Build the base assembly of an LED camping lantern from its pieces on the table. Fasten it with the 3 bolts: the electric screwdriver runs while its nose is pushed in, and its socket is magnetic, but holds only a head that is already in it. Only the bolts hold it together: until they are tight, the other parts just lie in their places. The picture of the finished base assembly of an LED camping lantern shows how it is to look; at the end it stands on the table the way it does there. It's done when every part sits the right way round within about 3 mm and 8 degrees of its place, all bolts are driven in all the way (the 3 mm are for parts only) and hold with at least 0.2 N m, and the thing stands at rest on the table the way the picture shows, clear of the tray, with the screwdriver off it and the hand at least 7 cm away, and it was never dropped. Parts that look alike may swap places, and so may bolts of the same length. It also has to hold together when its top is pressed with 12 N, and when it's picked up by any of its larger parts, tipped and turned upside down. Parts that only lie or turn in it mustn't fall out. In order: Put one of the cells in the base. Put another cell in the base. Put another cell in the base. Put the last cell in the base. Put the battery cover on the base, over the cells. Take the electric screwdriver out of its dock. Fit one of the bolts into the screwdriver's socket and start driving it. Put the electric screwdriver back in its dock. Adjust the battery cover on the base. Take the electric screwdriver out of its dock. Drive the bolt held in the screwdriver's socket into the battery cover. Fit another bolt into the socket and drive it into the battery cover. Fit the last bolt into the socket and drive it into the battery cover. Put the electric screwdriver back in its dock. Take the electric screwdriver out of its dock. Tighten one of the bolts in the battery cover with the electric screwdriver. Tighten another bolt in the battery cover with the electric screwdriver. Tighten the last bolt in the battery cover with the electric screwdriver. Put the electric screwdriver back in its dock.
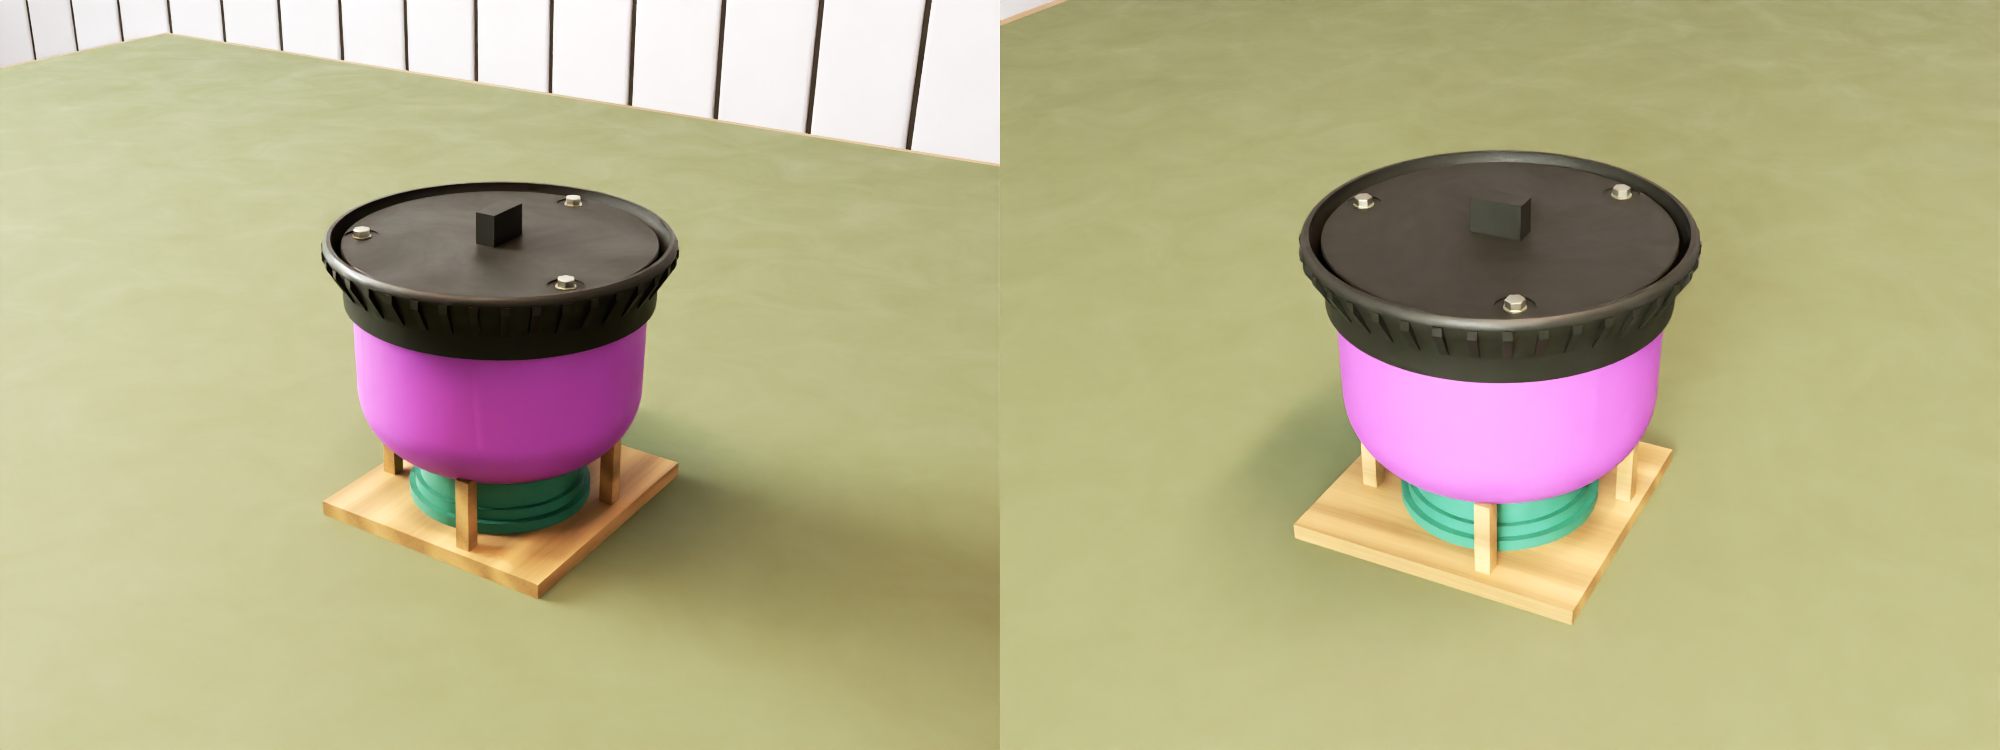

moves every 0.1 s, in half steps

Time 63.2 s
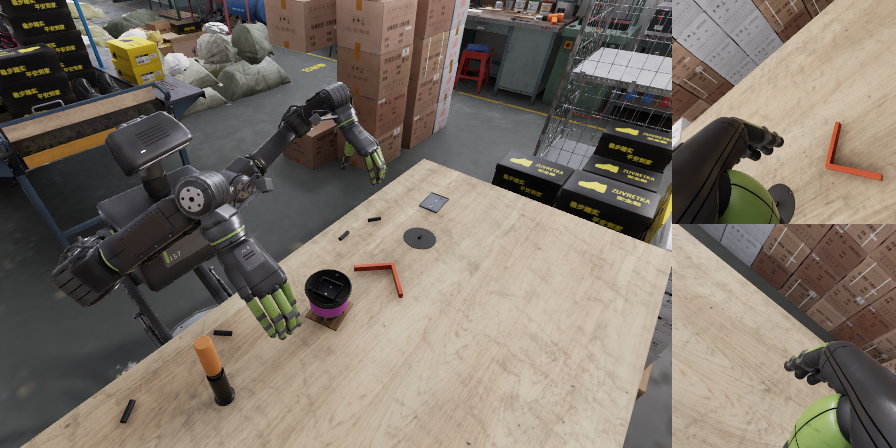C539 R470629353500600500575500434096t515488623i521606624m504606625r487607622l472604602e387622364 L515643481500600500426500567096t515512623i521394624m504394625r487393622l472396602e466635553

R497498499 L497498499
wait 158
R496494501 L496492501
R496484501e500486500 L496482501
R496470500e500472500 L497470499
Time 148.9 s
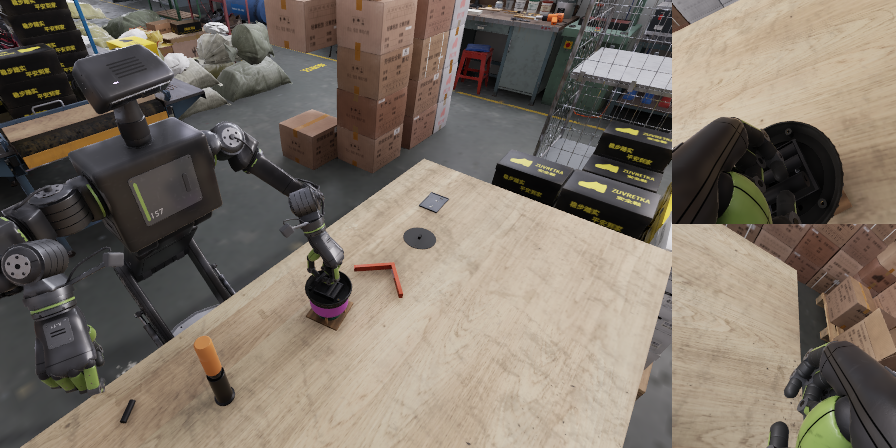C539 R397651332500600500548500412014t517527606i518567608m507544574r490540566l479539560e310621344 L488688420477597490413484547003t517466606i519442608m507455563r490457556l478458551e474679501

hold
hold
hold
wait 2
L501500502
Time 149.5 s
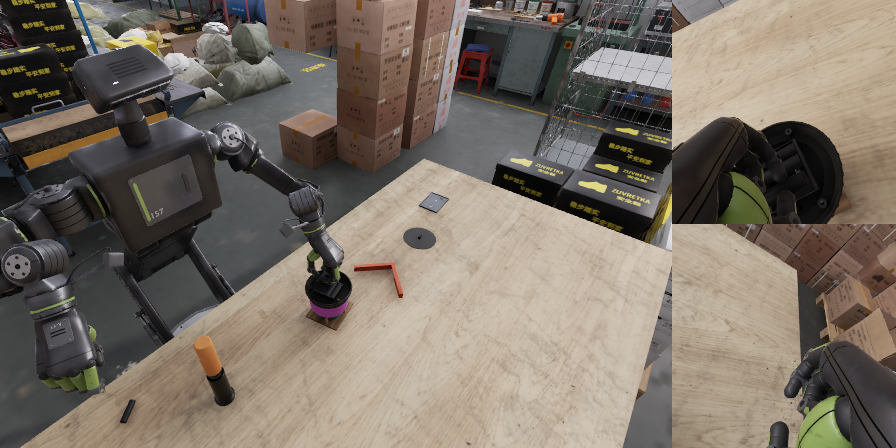C539 R397651332500600500548500412014t517527606i518567608m507544574r490540566l479539560e311621344 L488688420477597490413484547003t517467607i518442608m507455563r490457556l478458551e474679501

L503504501
L503506501
L503508501
L501508502
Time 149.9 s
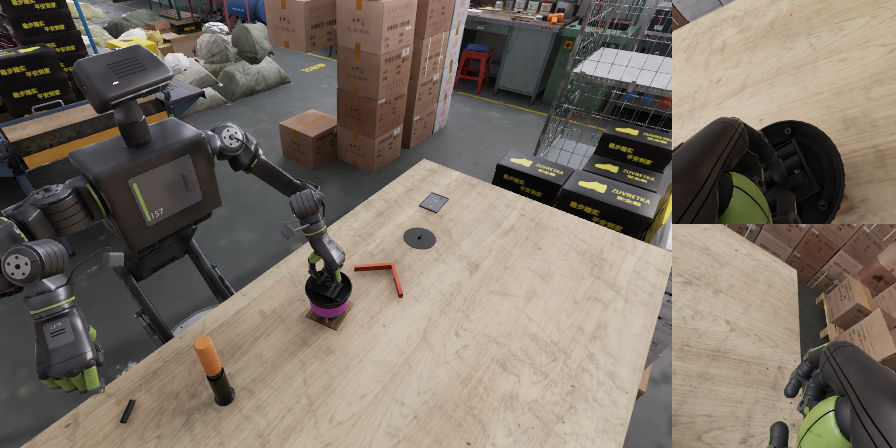C539 R397651332500600500548500412014t517527606i518567608m507544574r490540566l479539560e311621344 L488690419477597490413484547003t517467607i518442608m507455563r490457556l478458551e474679501

L501508502
L501508502
L499508503
L499508503
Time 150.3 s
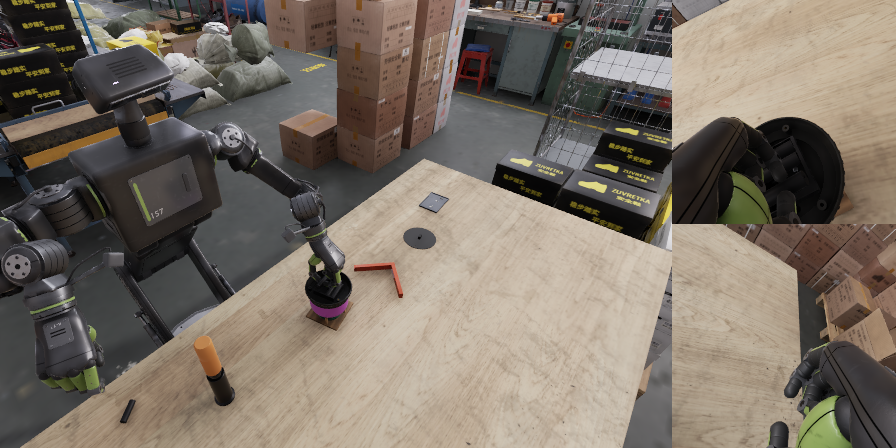C539 R397651332500600500548500412014t517527606i518567608m507544574r490540566l479539560e311621344 L488692419477597490413484547003t517467607i518442608m507455563r490457556l478458551e473680502

L501506504
L502502506502500499500
L502500506506500498500
L501500504509500496500
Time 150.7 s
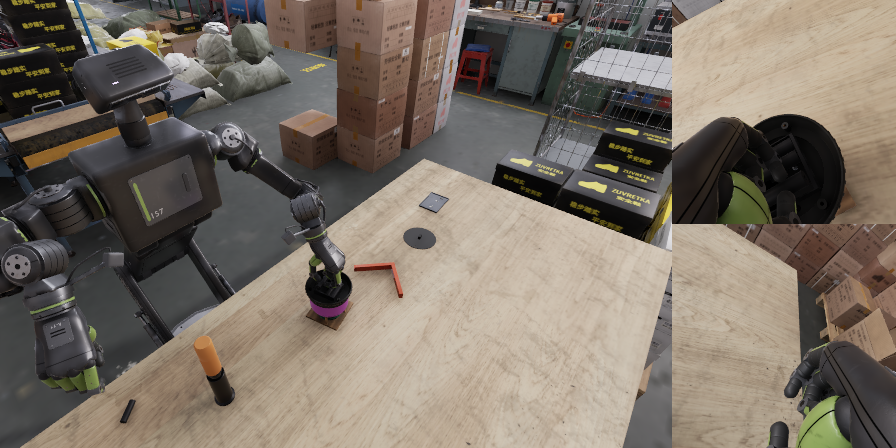C539 R397651332500600500547500412014t517527606i518567608m507544574r490540566l479539560e311621344 L489693420478597493413484547003t517467607i518442608m507455563r490457556l478458551e473680502

L501502502514500493500
L498502501519500489500t500494497
L498502501520500490500
L500504500514500493500
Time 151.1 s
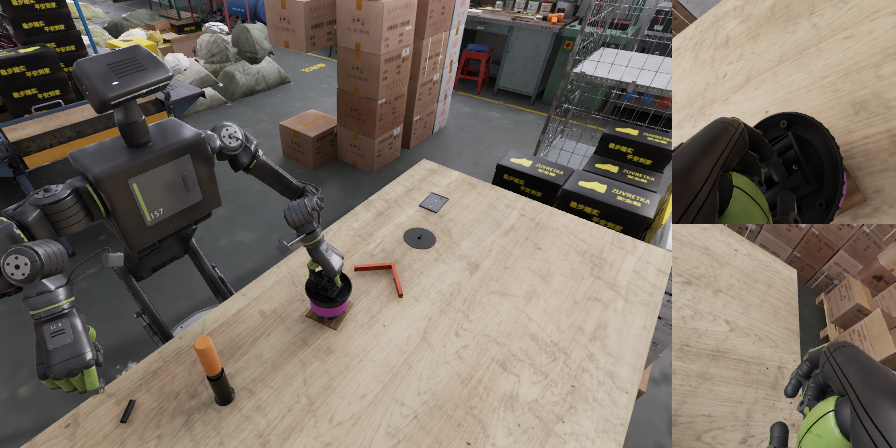C539 R396651332500600500547500412014t517527606i518567608m507544574r490540566l479539560e310621344 L489694420485599506412484545003t517467607i518442608m507455563r490457556l478458551e475678497

L501504502507500495500
L500498504498500501500
L500498504499500503500
hold
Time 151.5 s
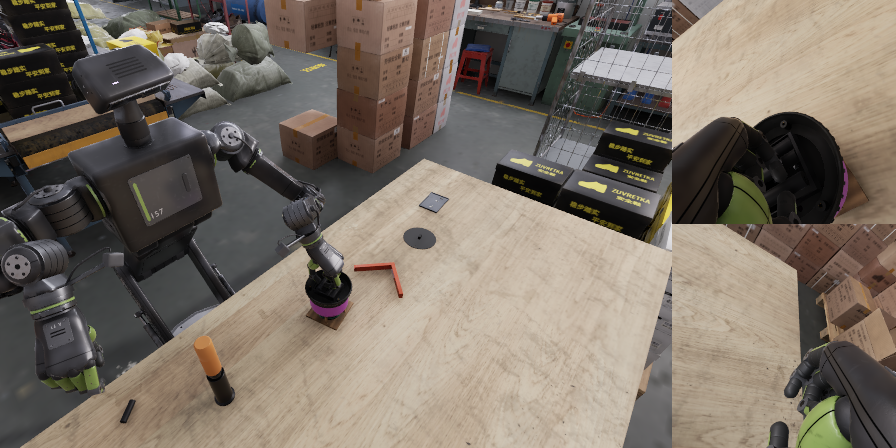C539 R397651332500600500548500412014t517527606i518567608m507544574r490540566l479539560e311621344 L489694420486599507412484545003t517467607i518442607m507455563r490457556l478458551e475678496

hold
hold
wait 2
L499498503502500499500t500496498i501504498
Lt500499499i500501499
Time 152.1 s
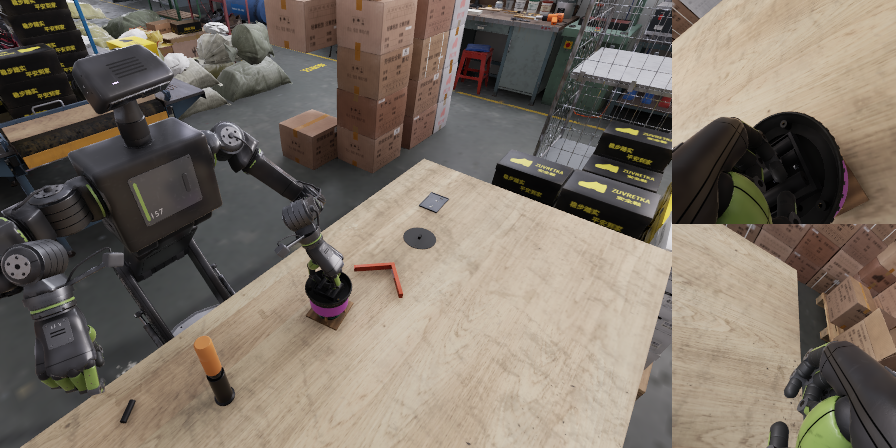C539 R397651332500600500548500412014t517527606i518567608m507544574r490540566l479539560e311621344 L489694420486599508412484544003t517467607i518442608m507455563r490457556l478458551e475678496

Lt500501500i500499500
Lt500504500i499496500
Lt500504501
Lt500502500
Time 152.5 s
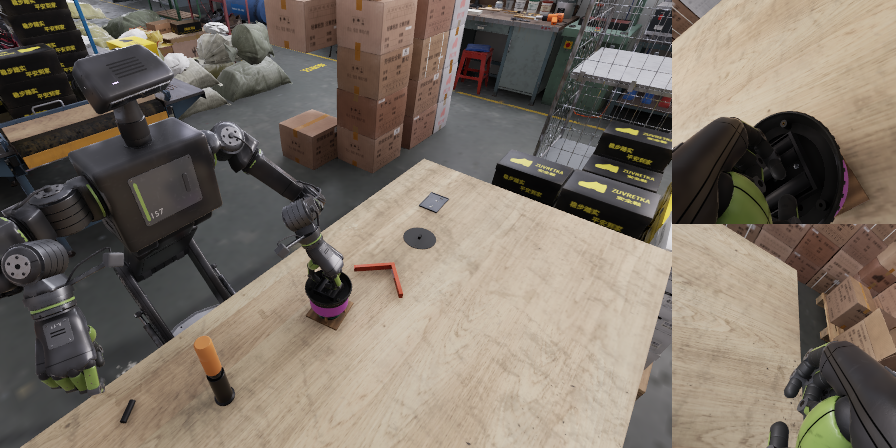C539 R397651332500600500548500412014t517527606i518567608m507544574r490540566l479539560e311621344 L489694420486599508412484544008t517470607i518439608m507455563r490457556l478458551e475678495

L501496502t500501500i500497500m500501503r500502502l500501502
L500484504m500501506r500503503l501502503
L498472505t500502499i499496500r500503504l501502503
L495462508m500500506r500501506l501502503e518478497
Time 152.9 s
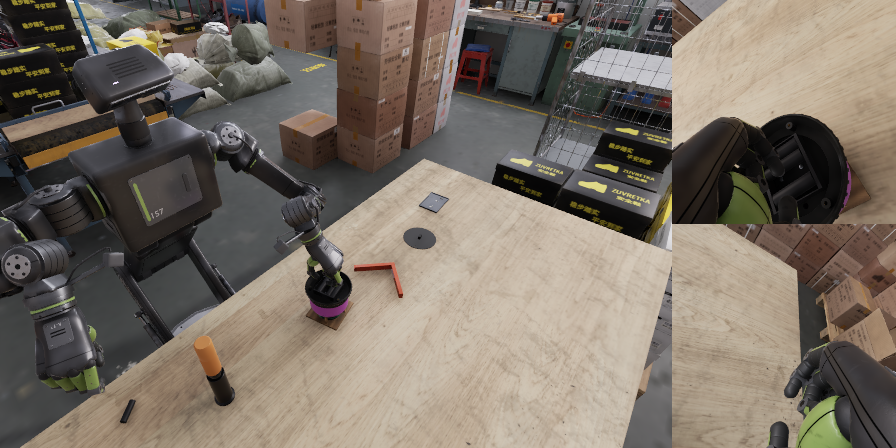C539 R397651332500600500548500412014t517527606i518567608m507544574r490540566l479539560e310621344 L489691421486599508412484544010t517471607i518436608m507456568r490460559l479460554e476677495

L492460514t500502500i499497500m500500505l501502503e527468505
L493462515m500500505r500500503e529464508
L493470515i500499500r500500502l500500502e522468509
L495482510r500500502
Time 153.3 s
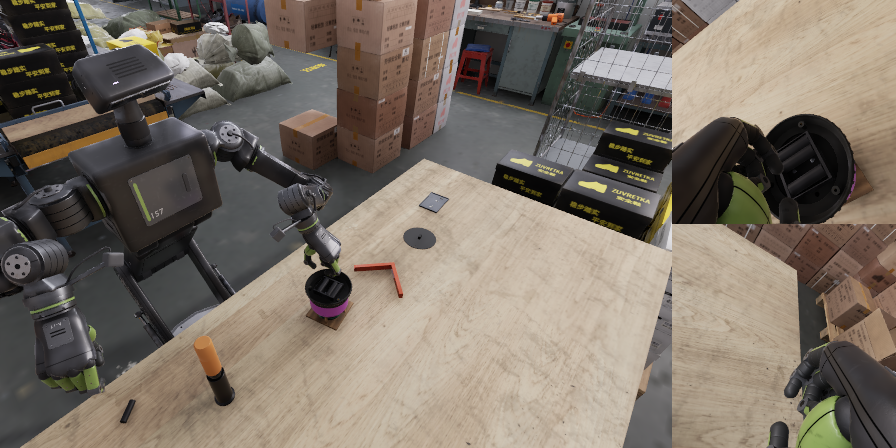C539 R397651332500600500548500412014t517527606i518567608m507544574r490540566l479539560e310621344 L487683423486599508412484544013t517473607i517433608m507456574r490460564l479462557e482670496

L498494505l500500501
Lr500500502l500500501
Ll500500501
hold
Ll500499501
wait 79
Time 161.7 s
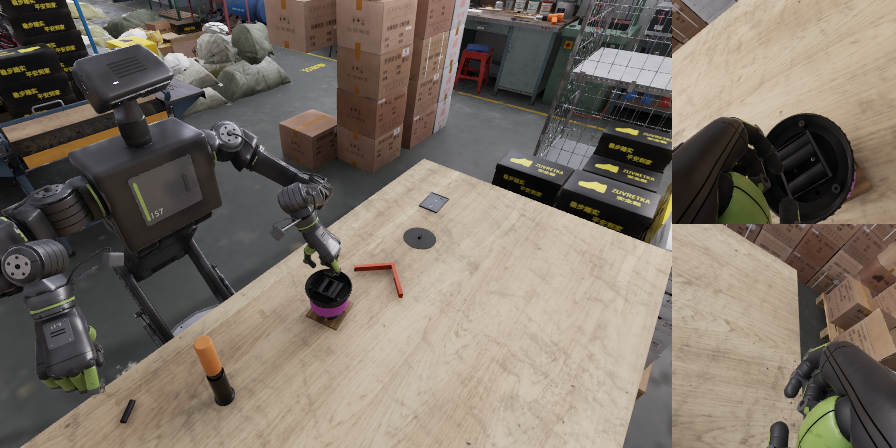C539 R397651332500600500548500412014t517527606i518567608m507544574r490540566l479539560e310621344 L487683423486599508412484544013t517473607i517433608m507456574r490460566l479461559e482669496

R508494510504496494500
R518490521514488486500
R528488528520482480500
R532488529521480477500
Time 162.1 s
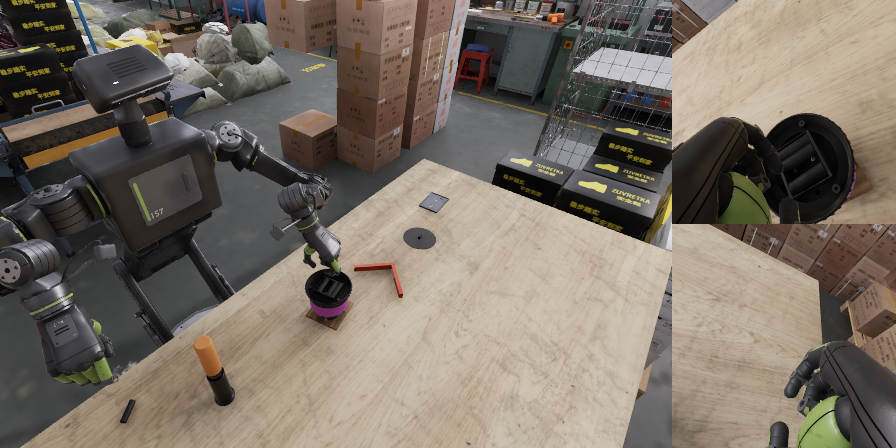C539 R402649336510599511556504417014t517527606i518567608m507544574r490540566l479539560e309621344 L487683423486599508412484544013t517473607i517433608m507456574r490460566l479461559e482669496

R534488528524482478500
R534488528526482478500
R537486529525484476500
R537486531525486476500
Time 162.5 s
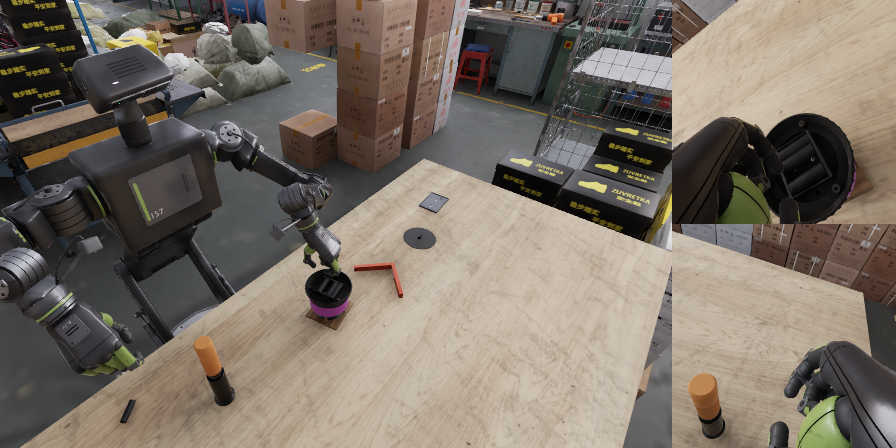C539 R409647342522593529566507425014t517527606i518567608m507544574r490540566l479539560e308622345 L487683423486599508412484544013t517473607i517433608m507456574r490460566l479461559e482669496

R539486535527488475500
R540488538527488475500
R537488535527490475500
R533488530529492476500
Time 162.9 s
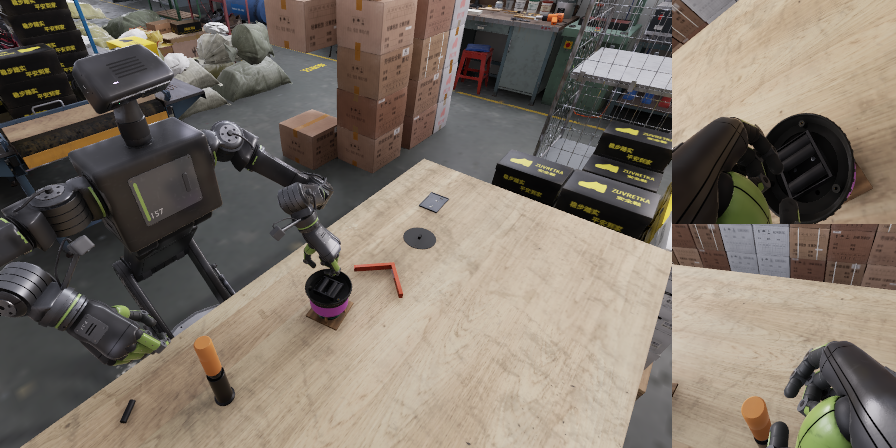C539 R419644351536578551574509434014t517527606i518567608m507544574r490540566l479539560e308624344 L487683423486599508412484544013t517473607i517433608m507456574r490460566l479461559e482669496

R529486526529496476500
R526484522529498476500
R525482521529498476500
R523482517529498476500
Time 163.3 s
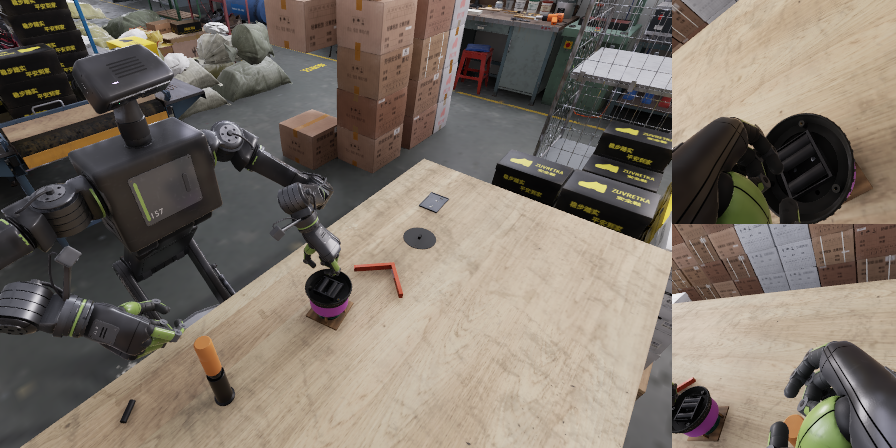C539 R425640355547557567578510438014t517527606i518567608m507544574r490540566l479539560e309626344 L487683423486599508412484544013t517473607i517433608m507456574r490460566l479461559e482669496

R524482512531502475500
R522482507532506477500
R520480503531508480500
R519480499531510480500
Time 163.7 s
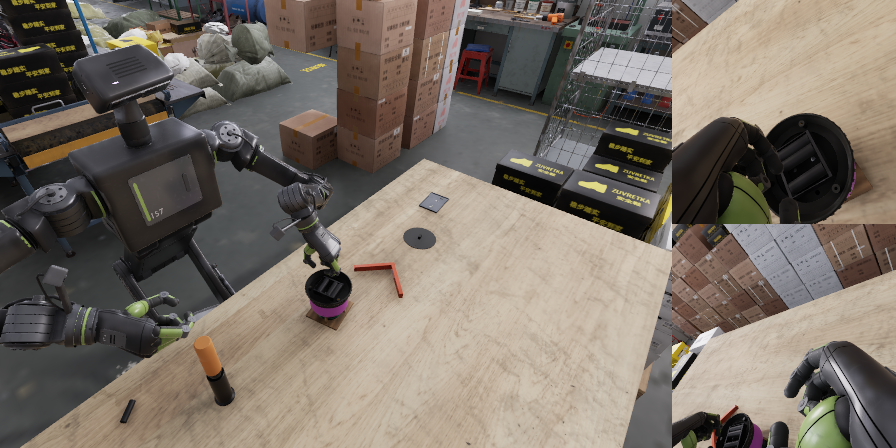C539 R430635356557532576577512437014t517527606i518567608m507544574r490540566l479539560e309628344 L487683423486599508412484544013t517473607i517433608m507456574r490460566l479461559e482669496

R518480496531510480500
R516482492529512481500
R516484485530514482500
R515486482529518487500
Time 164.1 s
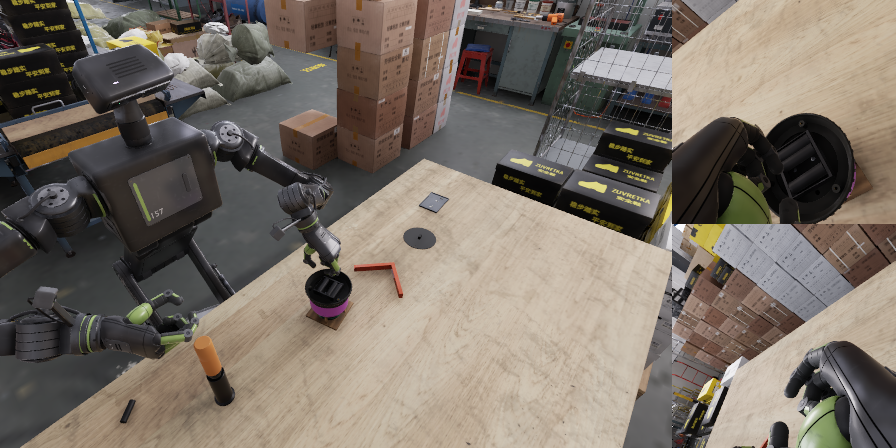C539 R434631353567506574572517433014t517527606i518567608m507544574r490540566l479539560e309631344 L487683423486599508412484544013t517473607i517433608m507456574r490460566l479461559e482669496

R512492476530520489500
R510494475529522487500
R507498474529522487500
R505500473527522488500
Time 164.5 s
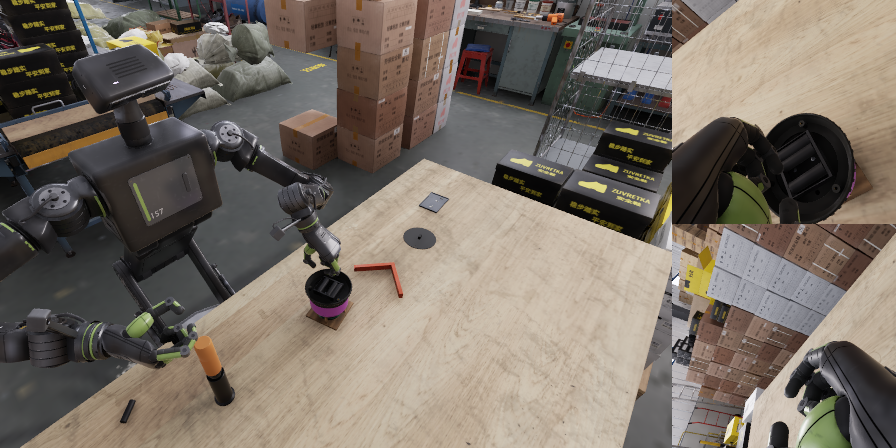C539 R437630346578484561563526427014t517527606i518567608m507544574r490540566l479539560e309634345 L487683423486599508412484544013t517473607i517433608m507456574r490460566l479461559e482669496

R505504468525524493500
R506508466525526499500
R503510463524528502500e504472494
R499516462526528501500
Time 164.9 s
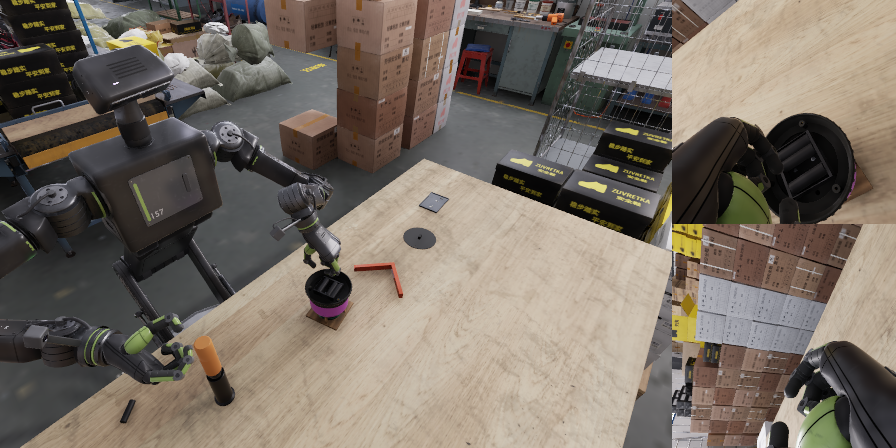C539 R438632337588474540548540422014t517527606i518567608m507544575r490540566l479539560e310630344 L487683423486599508412484544013t517473607i517433608m507456574r490460566l479461559e482670496

R496522465525528499500
R494522468524528495500
R495528470523528498500
R493530471519528506500
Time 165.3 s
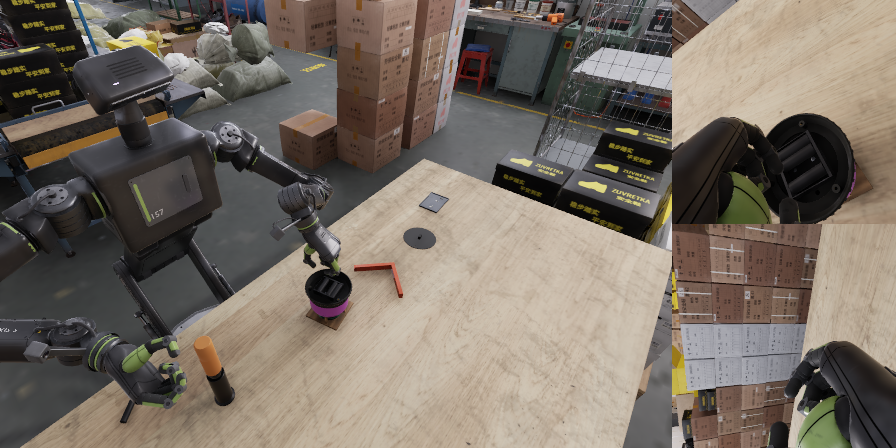C539 R437637329593467516532553422014t517527606i518567608m507544575r490540566l479539560e311632343 L487683423486599508412484544013t517473607i517433608m507456574r490460566l479461559e482670496

R491534469519528512500
R488538468520528514500
R486540469520528514500
R485538471521528511500
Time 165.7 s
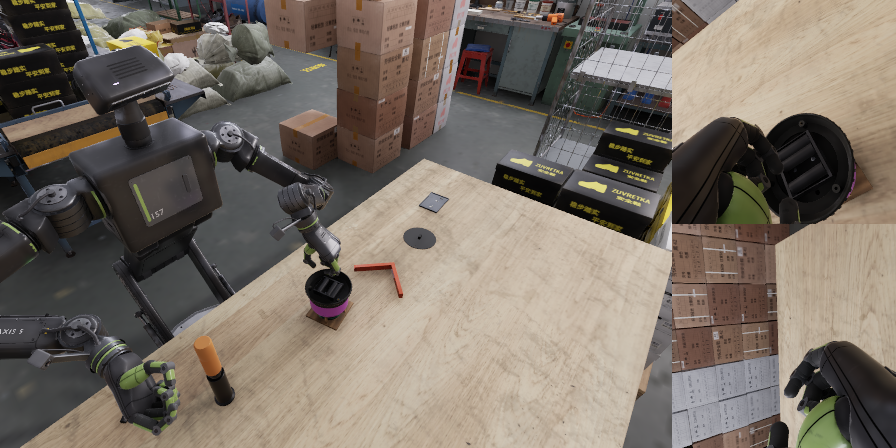C539 R435647320597476492510567426014t517527606i518567608m507544575r490540566l479539560e313631343 L487683423486599508412484544013t517473607i517433608m507456574r490460566l479461559e482670496

R485538476524528508500
R483542478525530504500
R481546484522528509500
R480546486519526516500
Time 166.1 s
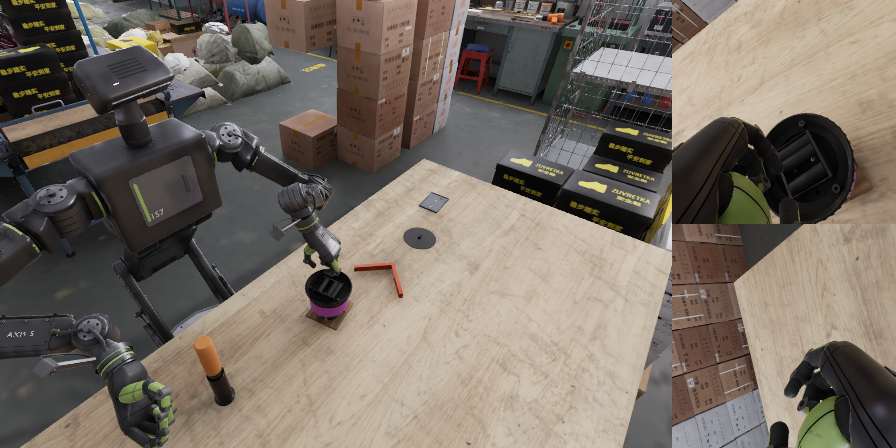C539 R431656315594484470494578438014t517527606i518567608m507544575r490540566l479539560e316632341 L487683423486599508412484544013t517473607i517433608m507456574r490460566l479461559e482670496

R477546489518524521500
R473548491519524523500
R472548493521522522500
R471546496523522521500
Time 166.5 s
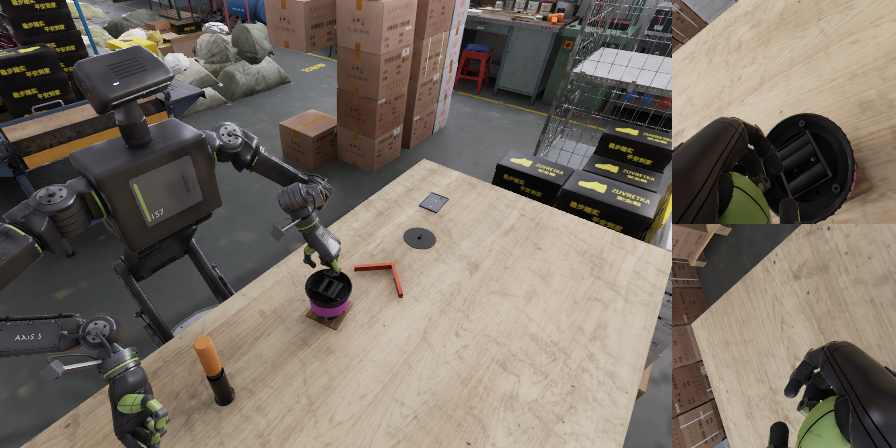C539 R425667312588504454471583453014t517527606i518567608m507544575r490540566l479539560e320632340 L487683423486599508412484544013t517473607i517433608m507456574r490460566l479461559e482670496

R468546501525524521500
R466546506526522518500
R465542509524520519500
R463538510523520521500
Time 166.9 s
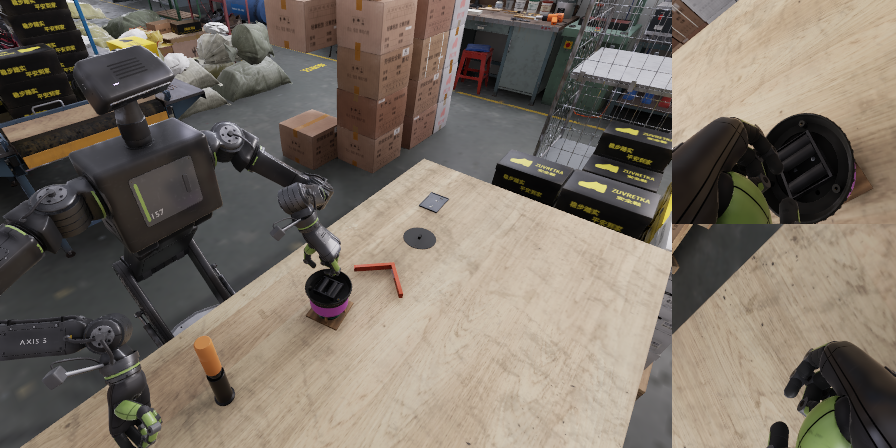C539 R417680312576529442450584477014t517527606i518567608m507544575r490540566l479539560e322633340 L487683423486599508412484544013t517473607i517433608m507456574r490460566l479461559e482670496

R466536513524518523500
R471534515524516525500
R473532519525514527500
R470532522524514525500
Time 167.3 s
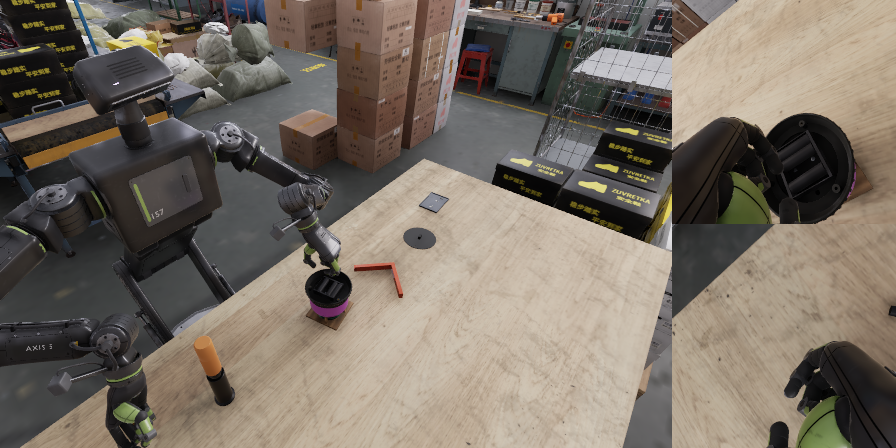C539 R410689316561553442434575499014t517527606i518567608m507544575r490540566l479539560e326633339 L487683423486599508412484544013t517473607i517433608m507456574r490460566l479461559e482670496

R469530525524514525500e520496497
R467528525526514524500
R468526529527514522500
R466528534528514524500
